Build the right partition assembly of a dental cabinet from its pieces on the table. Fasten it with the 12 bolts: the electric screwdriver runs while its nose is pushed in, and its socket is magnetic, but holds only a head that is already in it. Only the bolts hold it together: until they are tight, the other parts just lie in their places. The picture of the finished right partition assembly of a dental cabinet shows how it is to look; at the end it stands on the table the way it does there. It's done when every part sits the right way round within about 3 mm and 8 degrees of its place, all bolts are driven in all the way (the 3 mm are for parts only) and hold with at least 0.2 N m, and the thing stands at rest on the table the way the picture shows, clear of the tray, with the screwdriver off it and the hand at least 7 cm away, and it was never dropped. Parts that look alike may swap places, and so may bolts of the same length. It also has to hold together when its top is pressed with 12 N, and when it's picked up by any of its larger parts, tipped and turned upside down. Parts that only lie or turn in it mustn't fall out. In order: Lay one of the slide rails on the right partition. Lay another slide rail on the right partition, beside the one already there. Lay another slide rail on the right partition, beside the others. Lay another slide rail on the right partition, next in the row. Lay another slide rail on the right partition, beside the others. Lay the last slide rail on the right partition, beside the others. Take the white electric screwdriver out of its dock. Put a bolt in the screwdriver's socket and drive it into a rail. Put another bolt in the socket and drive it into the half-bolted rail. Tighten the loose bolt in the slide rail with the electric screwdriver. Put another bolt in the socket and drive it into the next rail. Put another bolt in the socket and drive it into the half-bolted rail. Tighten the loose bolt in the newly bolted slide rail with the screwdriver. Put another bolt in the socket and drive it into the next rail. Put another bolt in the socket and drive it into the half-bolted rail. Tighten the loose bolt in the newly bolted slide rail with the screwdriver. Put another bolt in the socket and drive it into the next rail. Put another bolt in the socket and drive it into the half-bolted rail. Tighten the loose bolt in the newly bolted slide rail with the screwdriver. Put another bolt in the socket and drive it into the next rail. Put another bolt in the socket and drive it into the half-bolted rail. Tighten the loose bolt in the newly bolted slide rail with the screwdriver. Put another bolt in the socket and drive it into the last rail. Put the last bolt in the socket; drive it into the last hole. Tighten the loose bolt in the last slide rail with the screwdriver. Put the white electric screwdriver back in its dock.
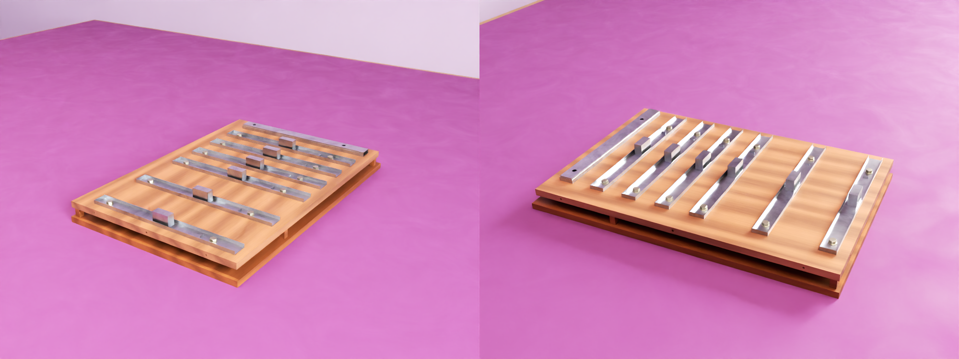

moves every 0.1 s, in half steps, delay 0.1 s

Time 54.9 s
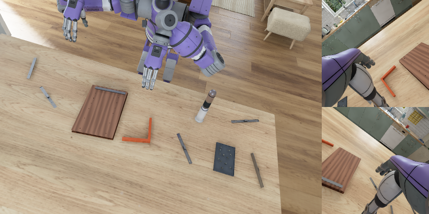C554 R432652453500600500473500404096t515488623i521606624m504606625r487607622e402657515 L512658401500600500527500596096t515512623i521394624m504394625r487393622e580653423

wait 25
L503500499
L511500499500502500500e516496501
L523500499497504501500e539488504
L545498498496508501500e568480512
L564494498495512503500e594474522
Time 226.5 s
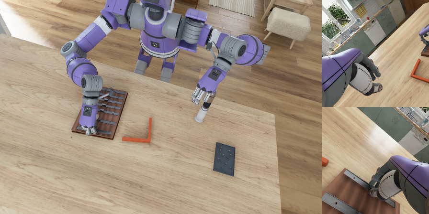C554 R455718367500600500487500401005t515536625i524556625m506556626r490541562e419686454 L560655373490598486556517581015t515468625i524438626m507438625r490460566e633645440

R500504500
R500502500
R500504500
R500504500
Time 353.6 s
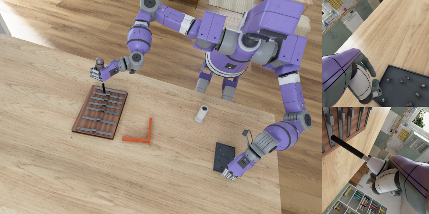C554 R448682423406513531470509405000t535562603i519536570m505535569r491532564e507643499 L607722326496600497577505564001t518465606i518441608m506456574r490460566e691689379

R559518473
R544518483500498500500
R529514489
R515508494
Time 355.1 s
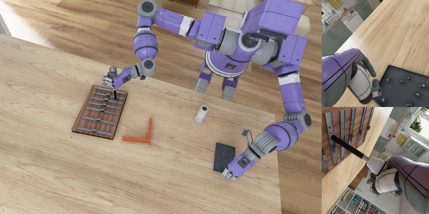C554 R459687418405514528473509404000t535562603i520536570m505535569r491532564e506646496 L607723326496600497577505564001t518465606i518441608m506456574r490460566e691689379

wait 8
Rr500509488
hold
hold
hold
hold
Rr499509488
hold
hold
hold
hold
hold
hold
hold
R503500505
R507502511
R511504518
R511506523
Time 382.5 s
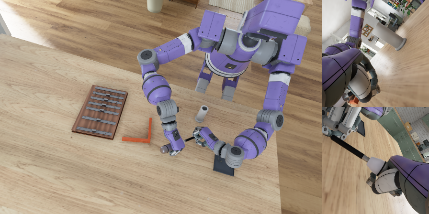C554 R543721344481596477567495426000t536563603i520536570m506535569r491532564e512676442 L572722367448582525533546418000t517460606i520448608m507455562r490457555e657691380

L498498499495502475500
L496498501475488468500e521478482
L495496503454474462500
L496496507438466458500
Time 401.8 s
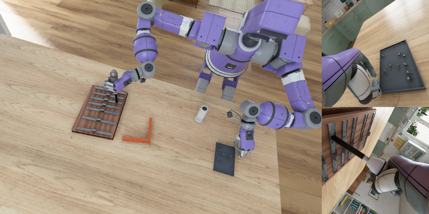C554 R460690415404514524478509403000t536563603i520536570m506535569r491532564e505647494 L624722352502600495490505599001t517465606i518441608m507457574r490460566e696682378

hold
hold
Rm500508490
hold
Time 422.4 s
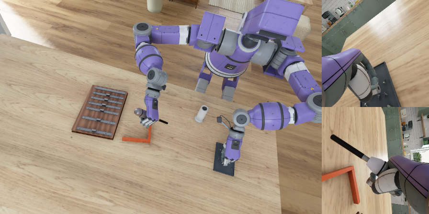C554 R511703364448581472547499412000t536563603i520536570m506535569r491532564e503663468 L605722341500600494523506597000t518460606i519447608m507455562r490457556e682646368

R574536442510480476500 L503502503504554495500
R569534445509482478500 L502500501504554493500e527482507
R568532447511482480500 L502500501506554489500
R567534450511482480500m500508490 L503500503506552487500
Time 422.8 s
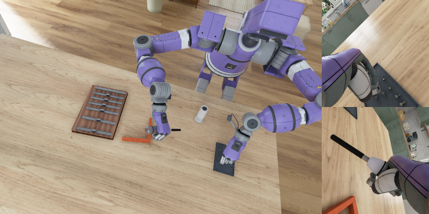C554 R529711351468591473560497420000t536563603i520536570m506535569r491532564e507670452 L605722341505600496564500577000t518460606i519447608m507455562r490457556e688642370

R564536460510484482500 L503502503509552484500
R553530473506490487500r499509489 L500496500509550484500
R544526489505494491500m499508490 L496490505509550486500
R530520499502496494500 L492484512508550488500
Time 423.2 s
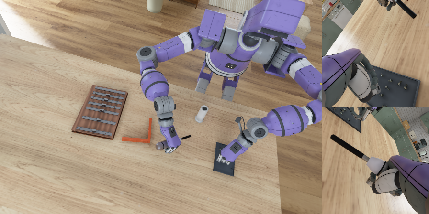C554 R540718344479595476566496425000t536563603i520536570m506535569r491532564e511676443 L606722342514599499585489552000t518460606i519447608m507455562r490457556e685637370

R516510501 L481474519505550491500e485492499
R508502503 L474468529501552496500
R503500503500500500500 L467470537497554501500
L465480541495556503500
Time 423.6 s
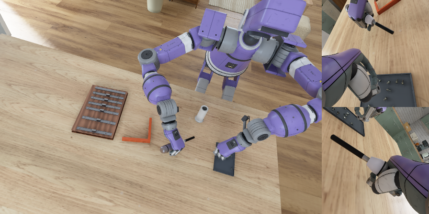C554 R543721345481595476567495426000t536563603i520536570m505535569r491532564e512676443 L601716347517598495597484516000t518460606i519447607m507455562r490457556e683637370

L463488542493558508500
L465494543492558512500e495526496
Rm500508490e495504496 L469498542491556516500
L467500544490556518500e499536496
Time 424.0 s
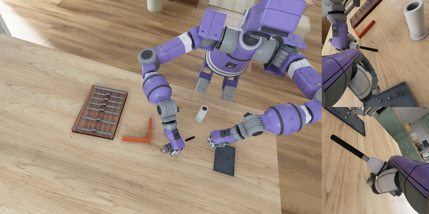C554 R543721345481595476567495426000t536563603i520536570m505535569r491532564e512676443 L592713356504598483595491470000t518460606i519447607m507455562r490457556e682643369

R500498500502500501500 L469502542490556518500
L467502542491558522500
L470522539491554522500
L468532534491550522500i501505496e484558499
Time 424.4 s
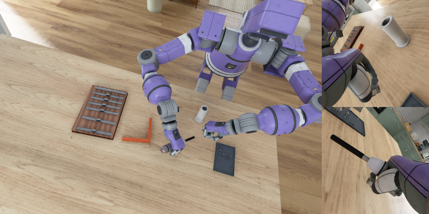C554 R543721345480595477567495426000t536563603i520536570m505535569r491532564e512677442 L584715365481596479576500434000t518460606i519447607m507455562r490457556e681653368

Rm501508490 L464538526492542518500
L465538516493532515500
L472530503497520509500
L478520495497510508500
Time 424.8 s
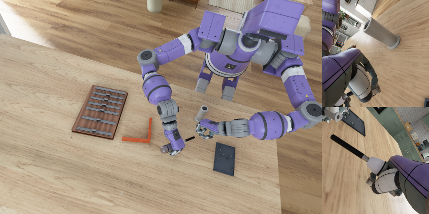C554 R543721345480595477567495426000t536563603i520536570m506535569r491532564e512677442 L577722369466592481558504418000t518460606i519447607m507455562r490457556e675664368

L487510494
L495504496
Rm500508490 L499502497
hold
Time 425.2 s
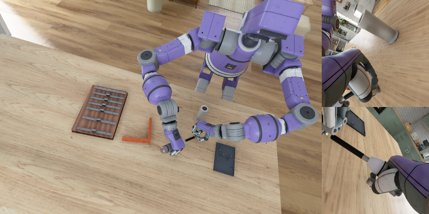C554 R543721345480595477567495426000t536563603i520536570m506535569r491532564e512677442 L575724368464591481555505417000t518460606i519448607m507455562r490457556e674666369

hold
Ri501510487
hold
Rm499508490
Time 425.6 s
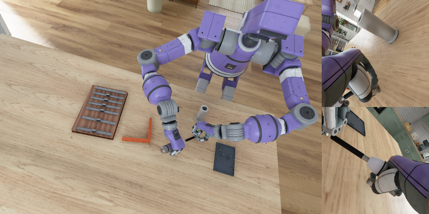C554 R543721345480595477567495426000t536563603i520536570m506535569r491532564e512677442 L575724368464591481556505417000t518460606i519448607m507455562r490457556e674666369

Rr499509488
hold
hold
hold
hold
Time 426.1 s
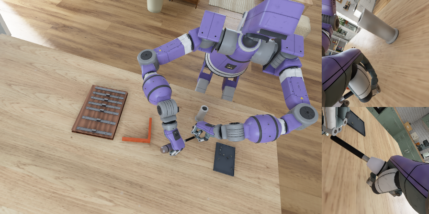C554 R543721345480595477567495426000t536563603i520536570m505535569r491532564e512677442 L575724368464591481556505417000t518460606i519448607m507455562r490457556e674666369

hold
Rm500508490
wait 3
Rm501508490r499510489
Li501505497
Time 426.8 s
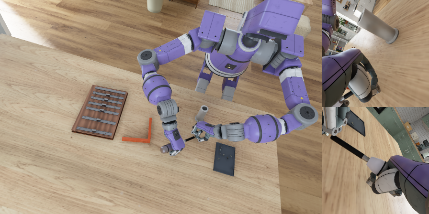C554 R543721345480595477567495426000t536563603i520536570m505535569r491532564e512677442 L575724368464591481556505417000t518460606i519448607m507455562r490457556e674666369

hold
hold
L498496499506506519500t501494498i502508495m500500501r500501501
L499494497515514543500t501491496i502510493
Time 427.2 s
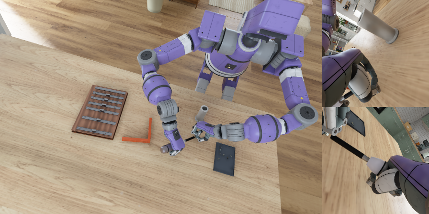C554 R543721345480595477567495426000t536563603i520536570m506535569r491532564e512677442 L574724368462591482555506417000t518460606i519448607m507455562r490457556e675669369

R502498501 L502496494523516558500e533600534
Rm500508490 L501500492526514563500t501493497i502509494
L496502492520510547500
Ri502510487r500510489 L495502496513506523500t501491495i501508496
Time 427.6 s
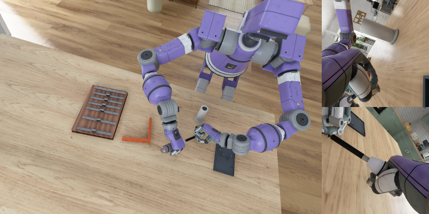C554 R544721345480595477567495426000t536563603i520536570m506535569r491532564e512677442 L573723367428569501537539416000t517458606i520449607m507455563r490458557e679688377

L493498496508504509500i502508495
L495498496t502490494i502509495
L496498499501500498500t502489493i502510494
L500500500502502494500r500499499
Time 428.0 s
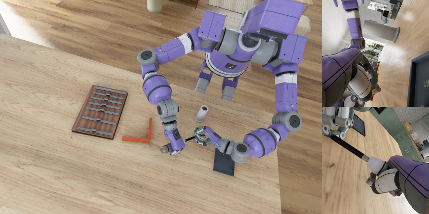C554 R543721345480595477567495426000t536563603i520536570m506535569r491532564e512677442 L572722367424564506532545417000t517458606i519449607m507455563r490458557e676689377

Rm499508490 L500500500504506487500m500500499
L498500499509510478500t502490494i502509494
L496498499511514472500m499500500
Rr499509489 L497498497512516470500m500500501r500501501e444460484
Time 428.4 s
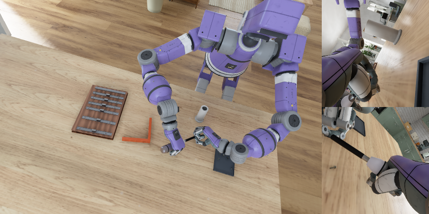C554 R544721345480595477567496426000t536563603i520536570m505535569r491532564e512677442 L572722367432572513532546417000t517458607i519449608m507455563r490457556e669685375

L499496497511514472500
L499496497510510476500
L498496499505508478500
Rm500508490 L497498501499504477500
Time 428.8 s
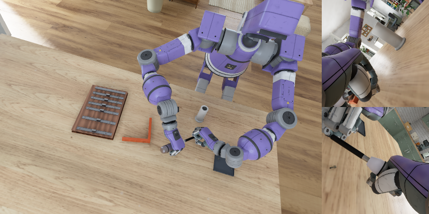C554 R543721345480595477567495426000t536563603i520536570m505535569r491532564e511677442 L572722367449582525533546418000t517458607i519449608m507455564r490458557e659679373

L496498501480490470500
L495498503456476462500
Rr499509489 L494496504440468457500e530404474
R502500501 L494496506435464455500t502488493i502510493
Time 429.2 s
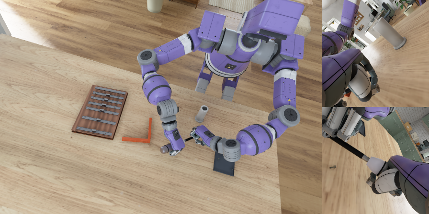C554 R544721345481595477567495426000t536563603i520536570m505535569r491532564e512677442 L572723366474596496554511416000t517459607i519449608m507455564r490458557e663666370

L493496508431462454500m500500499r500499499
L493500508433462455500
R502498501m501508490 L494498504445470463500t501490495i501508495e407396534
Re499500502 L496498499471484480500t501491495m500500501r500500501
